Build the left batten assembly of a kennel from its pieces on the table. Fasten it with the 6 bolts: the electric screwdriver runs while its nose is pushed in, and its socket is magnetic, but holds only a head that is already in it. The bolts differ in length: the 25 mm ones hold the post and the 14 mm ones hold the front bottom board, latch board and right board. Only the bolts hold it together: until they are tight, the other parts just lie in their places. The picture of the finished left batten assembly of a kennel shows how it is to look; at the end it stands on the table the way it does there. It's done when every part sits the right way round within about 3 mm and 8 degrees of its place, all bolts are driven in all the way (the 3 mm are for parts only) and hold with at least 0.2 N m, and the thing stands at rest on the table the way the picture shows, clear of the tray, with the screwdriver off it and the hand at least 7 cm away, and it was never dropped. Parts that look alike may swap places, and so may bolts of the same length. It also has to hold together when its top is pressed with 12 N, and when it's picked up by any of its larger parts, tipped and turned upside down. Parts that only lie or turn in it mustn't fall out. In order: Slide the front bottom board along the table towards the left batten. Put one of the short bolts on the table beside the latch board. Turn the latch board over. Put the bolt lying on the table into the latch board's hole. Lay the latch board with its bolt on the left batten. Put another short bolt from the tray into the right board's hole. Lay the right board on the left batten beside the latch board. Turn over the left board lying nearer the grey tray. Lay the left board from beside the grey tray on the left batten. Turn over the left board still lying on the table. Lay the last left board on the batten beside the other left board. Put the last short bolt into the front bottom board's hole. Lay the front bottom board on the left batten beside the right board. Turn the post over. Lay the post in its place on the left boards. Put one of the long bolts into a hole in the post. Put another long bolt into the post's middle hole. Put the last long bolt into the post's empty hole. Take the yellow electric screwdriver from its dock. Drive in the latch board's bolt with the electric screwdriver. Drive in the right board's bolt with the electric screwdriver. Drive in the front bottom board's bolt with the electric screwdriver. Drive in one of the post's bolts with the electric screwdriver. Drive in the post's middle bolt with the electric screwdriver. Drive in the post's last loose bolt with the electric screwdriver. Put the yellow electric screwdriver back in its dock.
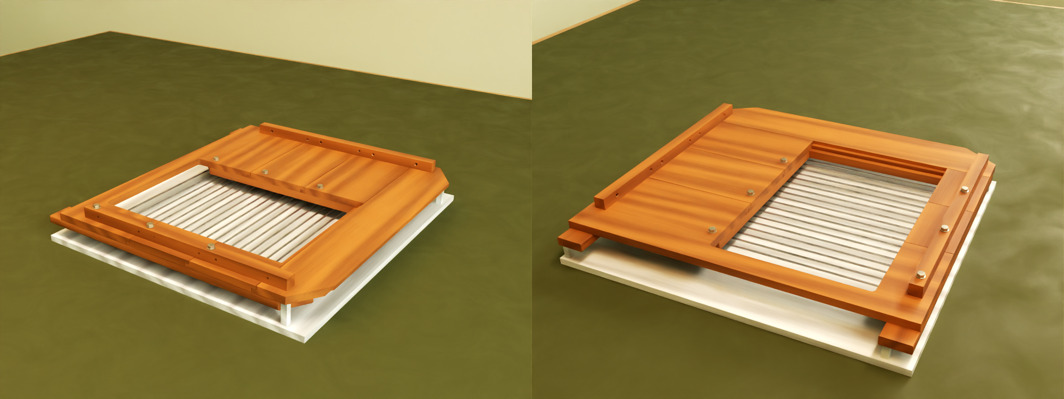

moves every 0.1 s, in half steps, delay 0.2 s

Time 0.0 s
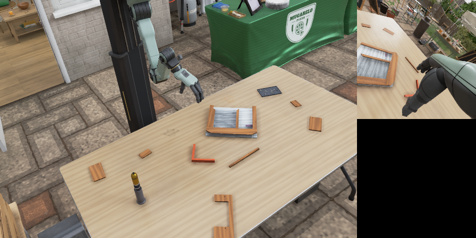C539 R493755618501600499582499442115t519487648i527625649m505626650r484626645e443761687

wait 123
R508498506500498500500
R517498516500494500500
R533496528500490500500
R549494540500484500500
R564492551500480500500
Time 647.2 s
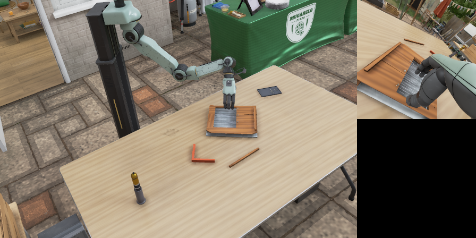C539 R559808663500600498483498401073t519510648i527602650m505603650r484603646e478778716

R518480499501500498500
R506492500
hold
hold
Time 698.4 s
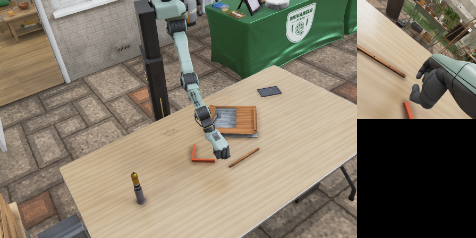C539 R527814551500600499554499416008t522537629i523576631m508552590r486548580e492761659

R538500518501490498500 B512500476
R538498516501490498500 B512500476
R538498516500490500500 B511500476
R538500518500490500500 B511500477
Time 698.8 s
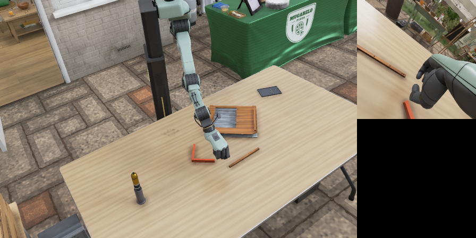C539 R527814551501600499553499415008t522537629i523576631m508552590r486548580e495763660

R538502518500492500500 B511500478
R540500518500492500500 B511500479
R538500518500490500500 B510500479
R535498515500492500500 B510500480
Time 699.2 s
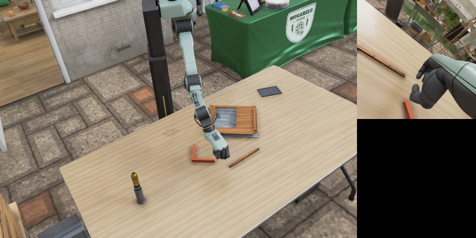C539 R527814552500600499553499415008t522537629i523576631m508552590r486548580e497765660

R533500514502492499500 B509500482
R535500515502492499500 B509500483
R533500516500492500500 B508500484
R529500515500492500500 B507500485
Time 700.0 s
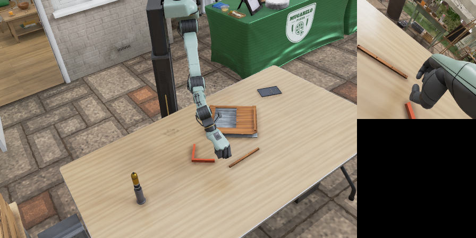C539 R529814552500600499555499416008t522537629i523576631m508552590r486548580e502769661

R521500509500496500500 B504500492
R519500507502496499500 B503500494
R516500506 B502500497
R514498504500498500500 B501500498
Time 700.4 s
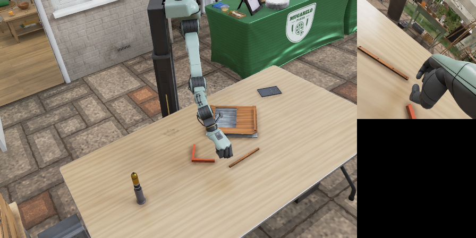C539 R531814553500600499555499417008t522537629i523576631m508552590r486548580e504770661

R512500505
R509498504
R507500502500498500500
R504500501
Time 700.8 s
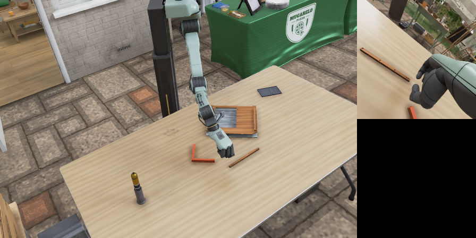C539 R533814554500600499556499417008t522537629i523576631m508552590r486548580e505770661

hold
hold
hold
hold
hold
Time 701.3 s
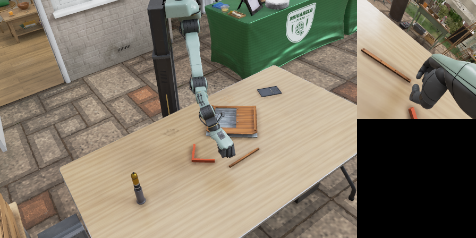C539 R534814554500600499557499418008t522537629i523576631m508552590r486548580e505770661

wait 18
R502500501
R517504508498500499500
R535510515495500497500
R559520527495500495500
R578530534493500496500
R582540535493500496500
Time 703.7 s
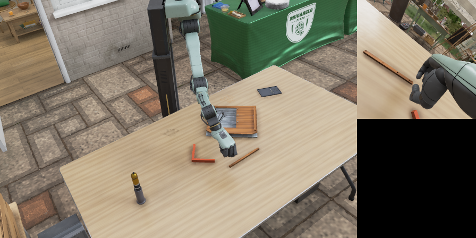C539 R538815555502600497557497418008t522537629i523576631m508552590r486548580e507773663

R578546532492500494500
R554544522
R528538511497500497500
R511530501498500499500
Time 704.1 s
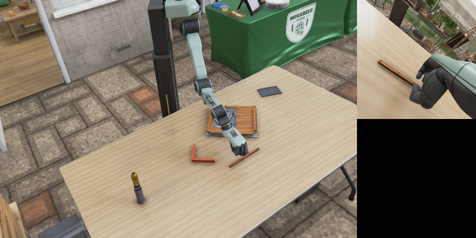C539 R555824563505600492557490418008t522537629i523576631m508552590r486548580e513781672

R502524501
R500516500
R501508498
R503504495
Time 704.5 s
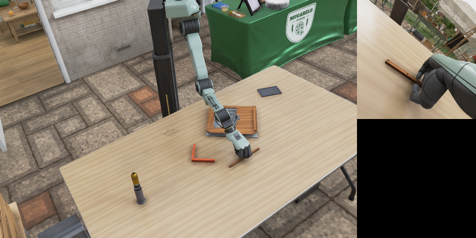C539 R559831564506599491556489418008t522537629i523576631m508552590r486548580e515783675

R504504493i500501501
R507506490
R509506487i499502502
R507504490
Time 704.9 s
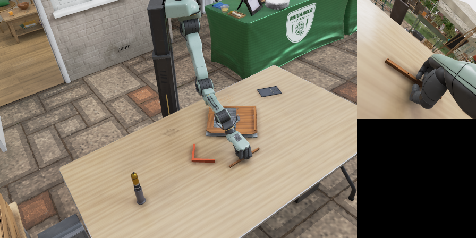C539 R560832563506599490556488418008t522536629i524575629m507552590r486548580e515782674

R507494490
R506482492
R501478498i500500499
R495488505
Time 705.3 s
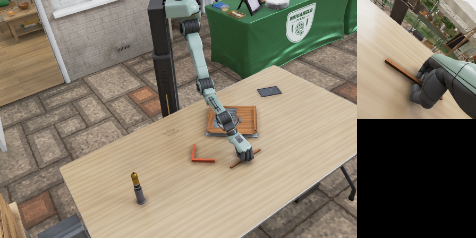C539 R562832560506599491556489418009t522536629i523577631m507552590r486548580e516779671

R491500513
R493510510
R497514503
R500514500
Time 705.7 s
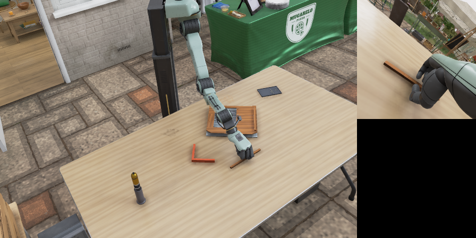C539 R561829561506599490556489418009t522536629i523577630m507552590r486548580e516780672

R501508498
R505504495i500500501
R508504492
R509506489
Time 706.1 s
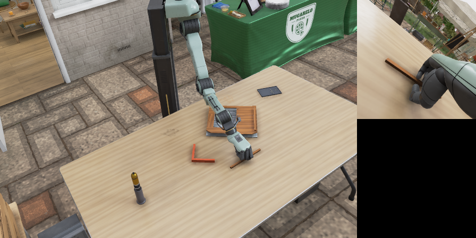C539 R561832561506599490556488418008t522536629i524576629m507552590r486548580e516781672

R509506487
R507498490
R506488490
R495478489
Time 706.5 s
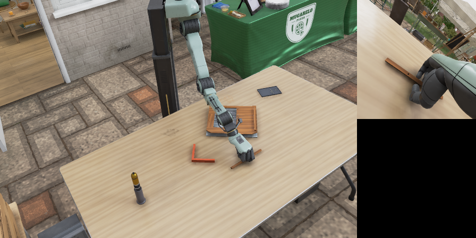C539 R562832559506599491556489418009t522536629i524576631m507552590r486548580e517778669

R482466488502500501500
R456458483505500503500
R430454478507500504500
R414454476508500506500
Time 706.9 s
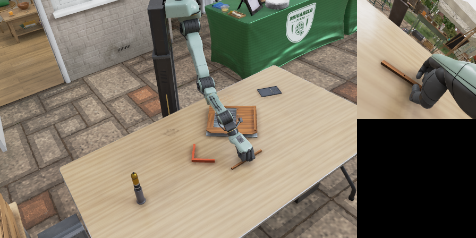C539 R561828557506599491556490418009t522536629i524576631m507552590r486548580e517775667

R414452476508500506500
R431462482507500504500
R451472487505500503500
R473484493
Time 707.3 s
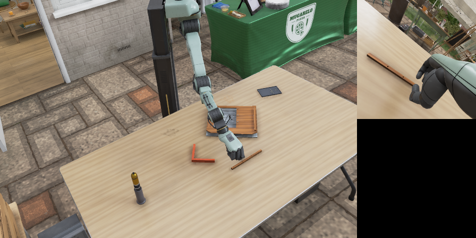C539 R546819552502600496557495418009t522536629i524576631m507552590r486548580e510769660

hold
hold
R500500500
hold
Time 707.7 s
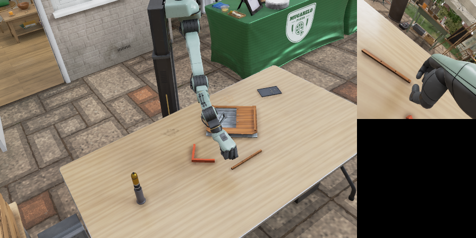C539 R537814550501600499557498418009t522536629i524576631m507552590r486548580e507766658

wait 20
R504500501
R518504505
R538512510
R561522516
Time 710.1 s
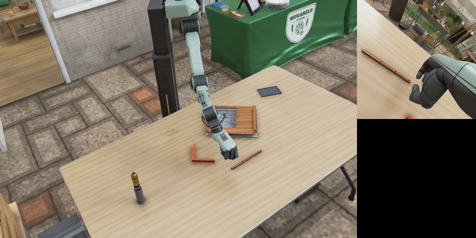C539 R538814550501600499557498418009t522536629i524576631m507552590r486548580e507766658

R576530520
R581540523
R575544523
R559544517500502500500
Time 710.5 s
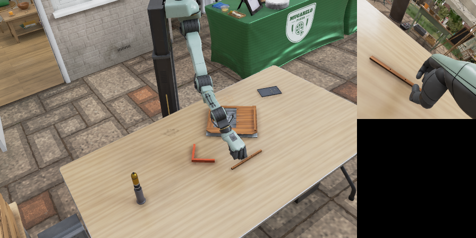C539 R550819553501600499557499418009t522536629i524576631m507552590r486548580e513768660

R540540510
R521534507500500500500
R507528502
R502522501t500501500i500499500
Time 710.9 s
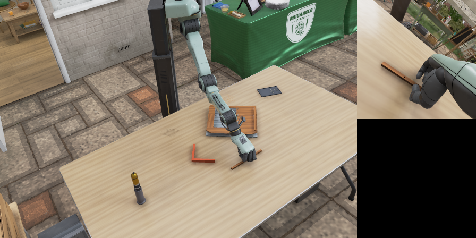C539 R563829557500600499556499417009t522536629i524576631m507552590r486548580e520769662

R500516500
hold
hold
Rt500499500
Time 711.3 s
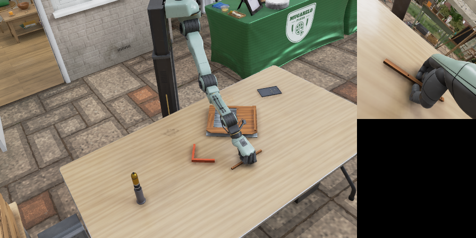C539 R564834557500600499556499417007t522537629i524575630m507552590r486548580e520768662

hold
R500504500t500503499i500497499m500500498r500500499
Rt501507497i501493497m501500496r500500496
Rt501509496i501491496
Ri501495498m500500496r500500496
Rt500501500i500499501m500500496r500500497
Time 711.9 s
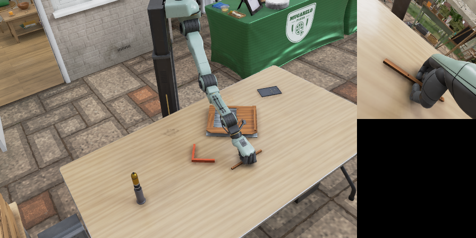C539 R564834557500600499556499417003t522540628i524572629m508552588r486548578e520768662

Rt500499501i500501502m500500496r500500497
Ri500500501m500500496r500501497
Rt500500501i500500501m500501497
Rm500501500r500501499
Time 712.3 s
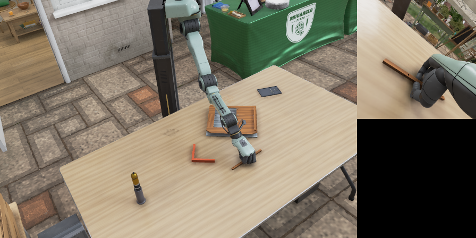C539 R564834557500600499556499417000t523542627i525569629m508552583r486548573e520768662

Rm500500502r500500502
Rm500500504r500500503
Rm500500504r500500504
Rm500500504
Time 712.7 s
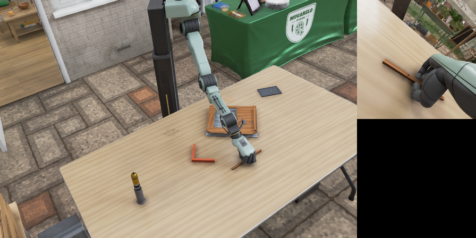C539 R564834557500600499556499417000t523541628i525569629m508553581r486549572e520768662

Rr500499502
Rt500502499i500499500
Rt500503499i500498500m500500498r500500498
Rm500500496r500500497
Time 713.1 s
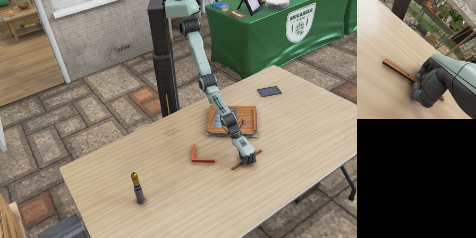C539 R564834557500600499556499417000t523541628i525569629m508552586r486549576e520768662

Rt500503499i500497499r500500497
Rm500500496r500501497
Rm500500496r500501497
hold
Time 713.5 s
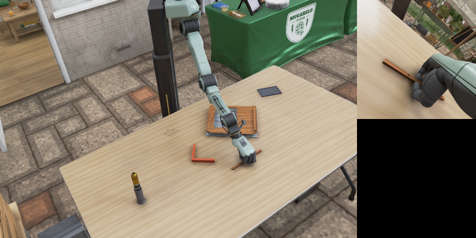C539 R564834557500600499556499417000t522542628i525569630m508552583r486549574e520768662

Rm500501498r500501498
hold
hold
R499498502
R498492501
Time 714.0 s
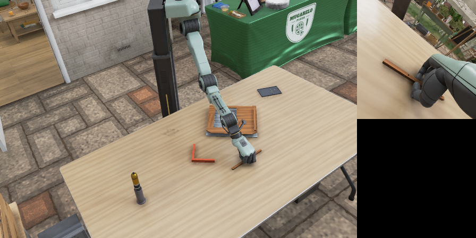C539 R564834557500600499556499417000t522543628i525569629m508553578r486550570e520768662

R500478500
R501462498
R502450499t501503499
R500444500
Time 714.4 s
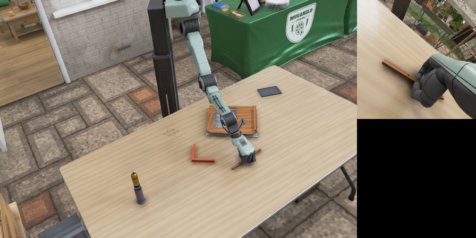C539 R564832557500600499556499417000t522543628i525569630m508553578r486551570e520769662

R501456502
R501472502
R500486500
hold
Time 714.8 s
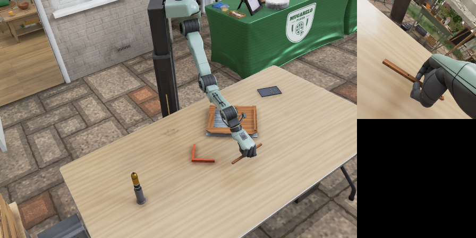C539 R564821557500600499556499417000t523543628i525569630m508553578r486551570e520769663

R500500500
hold
hold
hold
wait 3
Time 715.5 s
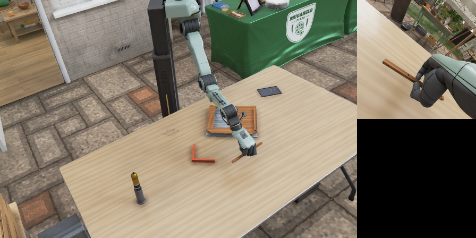C539 R564819557500600499556499417000t523543628i525569630m508553578r486551570e520769662

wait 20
Rt500503500
hold
Ri500497498
hold
hold
Ri501496499
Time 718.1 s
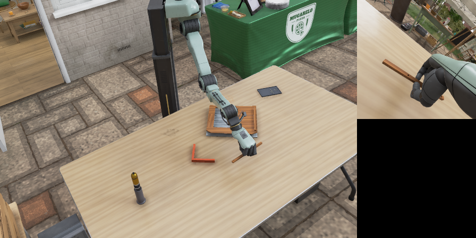C539 R564819557500600499556499417000t522543629i524569630m508553578r486551570e520769662

hold
hold
hold
Rt501503498
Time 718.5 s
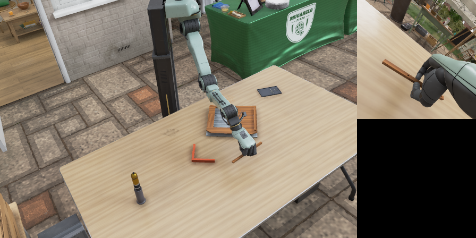C539 R564819557500600499556499417000t522543629i525568630m508553578r486551570e520769662

hold
hold
hold
Ri500497498
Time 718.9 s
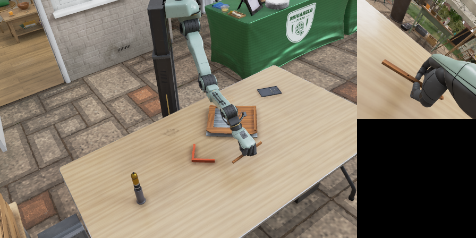C539 R564819557500600499556499417000t523543629i525568630m508553578r486551570e520769662

hold
hold
hold
hold
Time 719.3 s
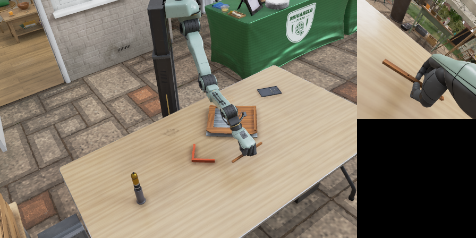C539 R564819557500600499556499417000t523543628i525568630m508553578r486551570e520769662

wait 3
R500494500t500503499
R500486500e500486500
R500476500e500474500
R500470500e500466500
R501464502e500462500
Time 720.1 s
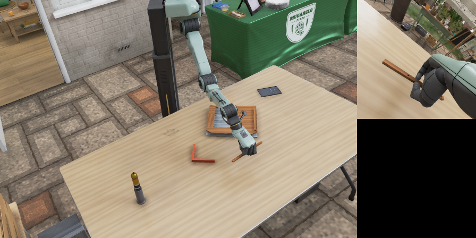C539 R564817557500600499556499417000t522543628i525568630m508553578r486551570e520768662

R500454500e500454500
R500448500e500448500
R500442500e500440500
R501438502e500432500
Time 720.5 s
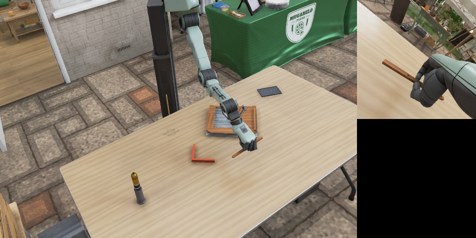C539 R564808557500600499556499417000t522543628i525568630m508553578r486551570e520759662

R499432502e499424502
R499428502e499414504
R499426502e497402505
R501428502e498394509
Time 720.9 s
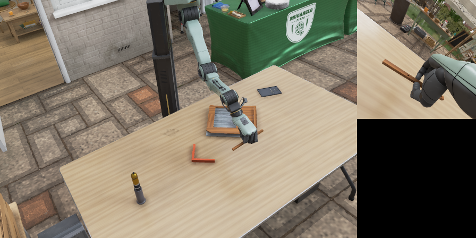C539 R564794557500600500556500417000t522543628i525568630m508553578r486551570e520748662

R499428502e497384511
R499428504e496378516
R499428504e495372518
R499432504t501503499e494366522
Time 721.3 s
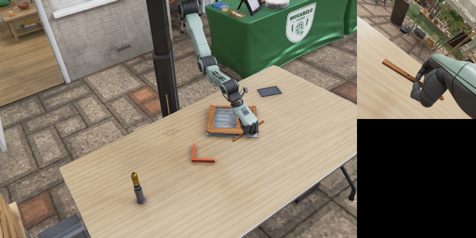C539 R564780557500600501557501418000t522543628i525568630m508553578r486551570e521736660

R498436507e492364525
R498442507e493364529
R500446506e492364529
R500454506e492366531
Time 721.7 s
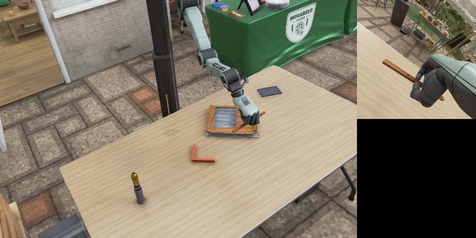C539 R564762556499600502557502418000t523543628i525568630m508553578r486551570e521724659

R498462507e493372533
R498470507e491382534
R498478507e493392533
R498486507e492404531
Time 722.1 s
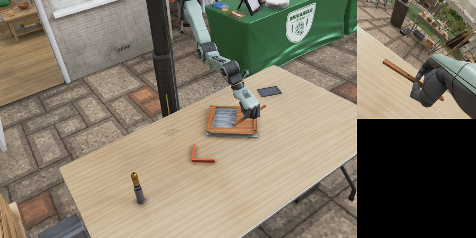C539 R564752556499600502557502418000t523543628i525568630m508553578r486551570e521713658

R500494506e493420529
Re494434524
Re495448520
Re496460516
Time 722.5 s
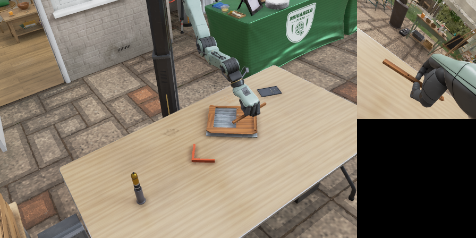C539 R564750557500600501557501418000t523543628i525568630m508553578r486551570e521706660

Re497474511
R499500502
hold
hold
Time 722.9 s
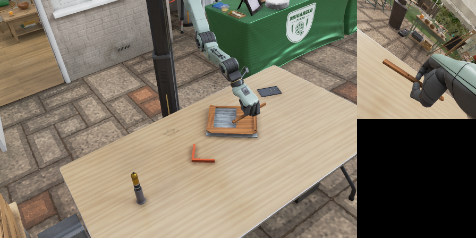C539 R564750557500600500556499417000t523543628i525568630m508553578r486551570e520699662

hold
R498502507500506500500
R492506517500512500500
R484516533500522500500
